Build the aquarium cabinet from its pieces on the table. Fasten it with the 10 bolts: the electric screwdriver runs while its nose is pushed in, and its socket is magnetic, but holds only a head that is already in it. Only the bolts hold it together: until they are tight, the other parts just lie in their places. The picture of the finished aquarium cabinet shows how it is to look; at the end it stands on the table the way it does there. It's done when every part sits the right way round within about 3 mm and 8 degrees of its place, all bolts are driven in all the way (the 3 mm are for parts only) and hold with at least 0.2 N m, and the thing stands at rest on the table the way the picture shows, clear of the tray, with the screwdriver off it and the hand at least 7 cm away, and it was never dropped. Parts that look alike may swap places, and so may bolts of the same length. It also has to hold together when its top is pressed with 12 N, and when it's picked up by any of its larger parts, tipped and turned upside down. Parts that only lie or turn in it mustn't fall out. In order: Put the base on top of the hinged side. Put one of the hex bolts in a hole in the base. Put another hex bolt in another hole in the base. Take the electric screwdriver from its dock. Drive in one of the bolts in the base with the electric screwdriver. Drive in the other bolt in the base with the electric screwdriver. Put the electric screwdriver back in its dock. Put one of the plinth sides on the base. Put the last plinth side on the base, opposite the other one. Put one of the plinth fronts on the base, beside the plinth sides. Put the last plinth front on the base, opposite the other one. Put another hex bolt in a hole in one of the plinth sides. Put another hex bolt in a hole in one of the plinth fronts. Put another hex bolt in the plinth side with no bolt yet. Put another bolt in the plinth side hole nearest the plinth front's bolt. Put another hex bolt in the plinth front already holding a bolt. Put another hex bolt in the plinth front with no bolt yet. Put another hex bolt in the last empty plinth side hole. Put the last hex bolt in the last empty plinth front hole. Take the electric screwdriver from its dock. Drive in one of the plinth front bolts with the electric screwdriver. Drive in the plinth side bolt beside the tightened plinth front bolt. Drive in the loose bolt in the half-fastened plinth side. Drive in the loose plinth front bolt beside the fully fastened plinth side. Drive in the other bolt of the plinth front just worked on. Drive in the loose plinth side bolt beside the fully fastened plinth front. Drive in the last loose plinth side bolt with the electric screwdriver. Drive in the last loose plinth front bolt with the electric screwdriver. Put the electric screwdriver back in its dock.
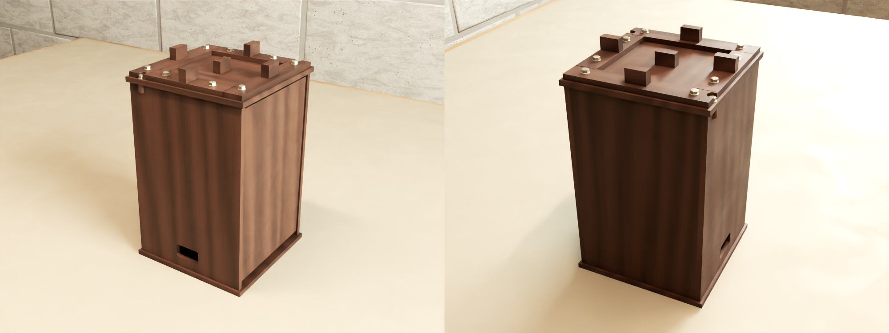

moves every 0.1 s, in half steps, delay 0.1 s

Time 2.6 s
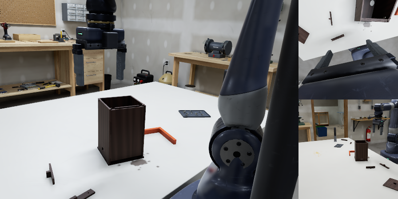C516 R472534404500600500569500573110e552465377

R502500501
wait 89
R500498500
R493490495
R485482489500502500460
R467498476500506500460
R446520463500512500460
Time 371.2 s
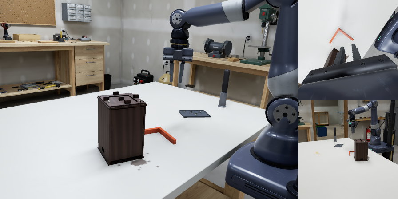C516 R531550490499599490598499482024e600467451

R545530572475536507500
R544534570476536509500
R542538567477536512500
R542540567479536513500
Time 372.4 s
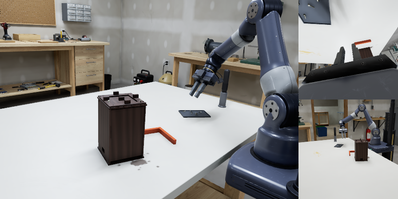C516 R558576534448578465556500417024e604479487

R545544570491532520500
R546544569491530520500
R546546569494530519500
R544550568496528520500
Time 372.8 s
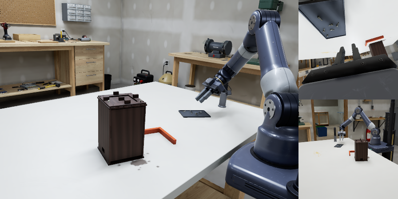C516 R568586550429565474534500406024e612489502

R539548561497524516500
R531546553496520514500
R518536539499514508500
R507532523500508504500
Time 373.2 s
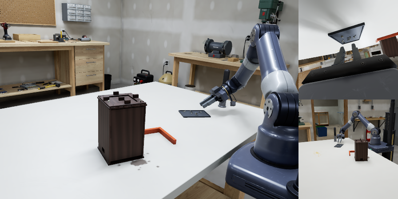C516 R576597563418556484519500402024e620501513

R500522511
hold
hold
hold
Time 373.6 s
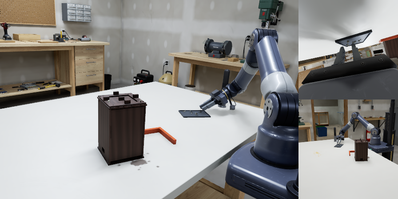C516 R576600565417555486516500401024e621506517

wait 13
R501498498500500500489
R499502497
R498506495
R496508494
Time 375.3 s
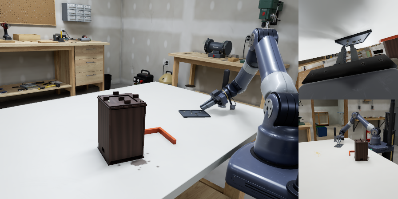C516 R576600565417555487516500401013e621505516

R495508496500498500500
R495508496
R495508496
R496508498
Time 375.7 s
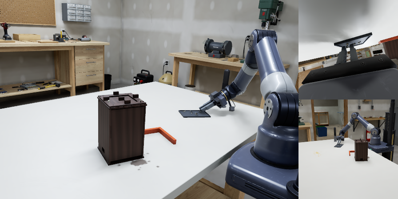C516 R575603564417555486517500401013e621506517

R498506499
R498504499
R497502497
R501498498
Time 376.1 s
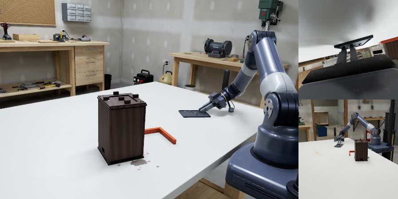C516 R575604564417555486517500401013e620507518

hold
hold
hold
hold
R500500500500500500487
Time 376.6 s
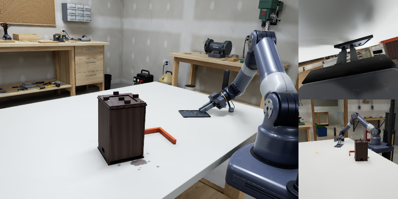C516 R575604564417555486517500401013e620507518

hold
hold
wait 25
R499498497
R499490497
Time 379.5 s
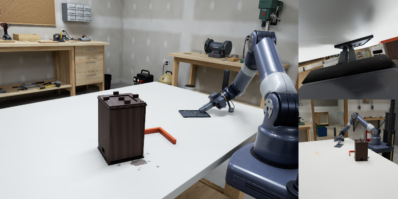C516 R575604564417555486517500401006e620507518

R499476497
R489462484502500496500
R472454465503500493500
R456452446504498486500
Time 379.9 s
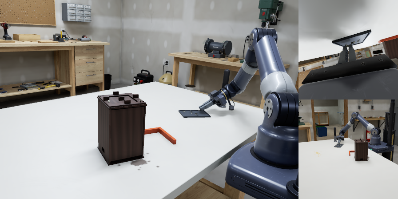C516 R574600563418555486517500401006e619504515

R447454433504496482500
R441458426505496478500
R441462426506498476500
R441462426508498473500
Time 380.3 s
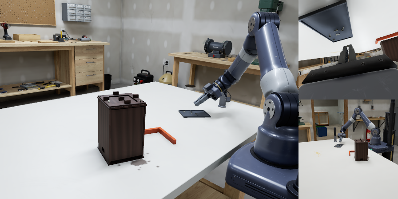C516 R563590550426566487519501402006e611488502

R441462426508496473500
R442462424510496474500
R444464425510496472500
R445464427510496472500
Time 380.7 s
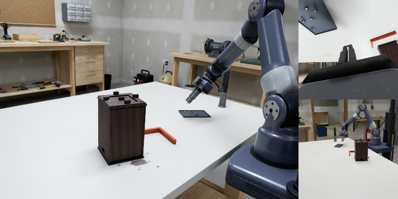C516 R550582534441580490521504402006e603476482

R444466429510496472500
R442468433510496472500
R443468435510496472500
R444468434510496472500
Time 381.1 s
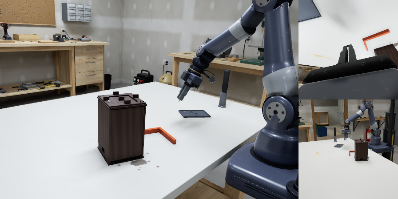C516 R538575518460592496525507403006e599470466

R448468431510496474500
R446466430512496473500
R444464429512496473500
R444466429512494473500
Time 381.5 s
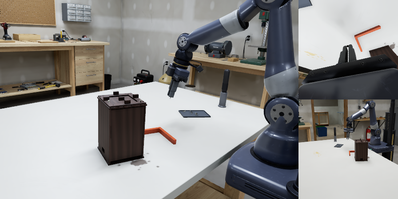C516 R525568504480598504530509405006e596469457

R446466430512494473500
R447466428512494473500
R446466426512494473500
R444464425513496475500
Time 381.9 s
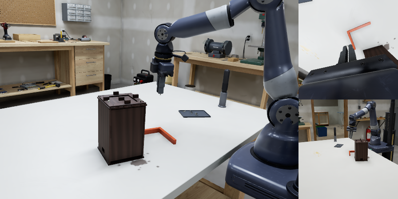C516 R513561488501599513536512408006e586471453

R443464427512496477500
R441464426512494477500
R443468427512494479500
R448474431508496482500
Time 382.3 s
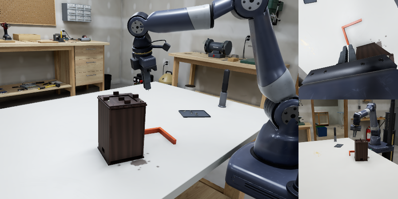C516 R500553472518596523542514410006e571477447

R455482438506496487500
R466494454504498491500
R478506471
R489512486501500498500
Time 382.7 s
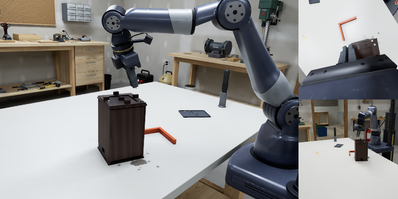C516 R490549458527592529546514412006e558486441

hold
hold
hold
R502498501
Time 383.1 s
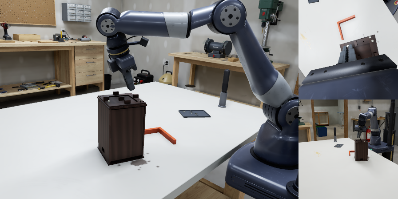C516 R488550457528591530546514412006e556488440

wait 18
R502502501
R503508503
R503510503
R503510503
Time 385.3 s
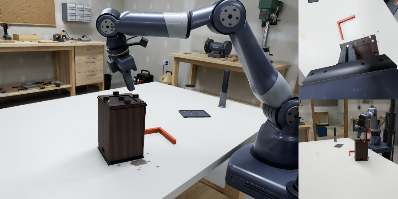C516 R488551457528591530546514412006e556488441

R502510501
R502510501
R502506501
R502504501
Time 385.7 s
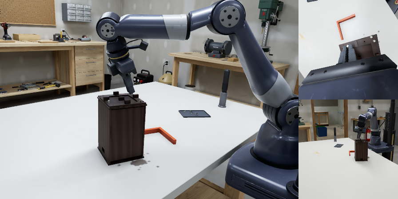C516 R488554457528591530546514412006e555488441

hold
R502502501
R502502501
R504504500
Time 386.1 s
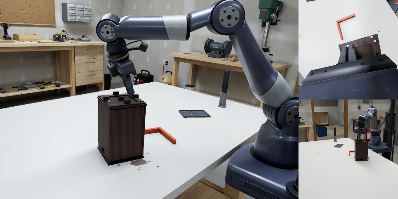C516 R488555457528591530546514412006e555489441

hold
R502502501
hold
hold
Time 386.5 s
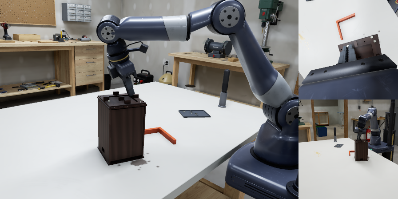C516 R488555457528591530546514412006e555489441

hold
hold
hold
R503498499499500502514
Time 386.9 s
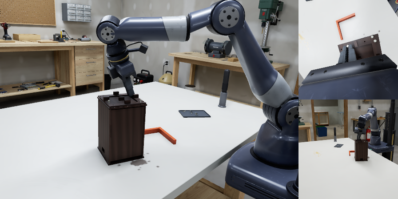C516 R488556457528591530546514412006e555489441

R503498499499500502506
hold
hold
hold
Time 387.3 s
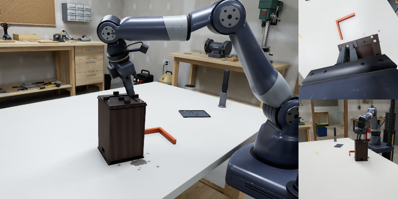C516 R488556457528592529546514412012e556488441

hold
hold
R504494502
R504488502
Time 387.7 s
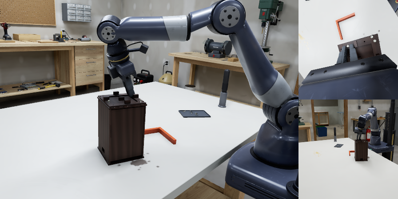C516 R488556457528592529546514412012e556488441

R502480501
R502476501
R502482501
hold
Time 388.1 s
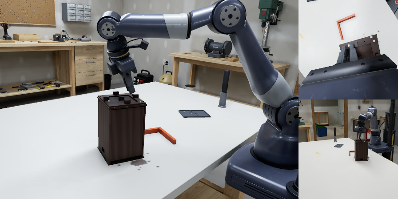C516 R488552457528592529546514412012e556488441

R502498501
hold
hold
hold
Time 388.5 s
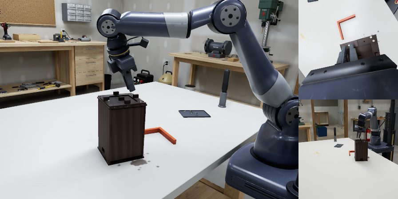C516 R488551457528592529546514412012e556488441

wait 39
R504494502
R509484509
R518482523497498501512
R535494544495494507500
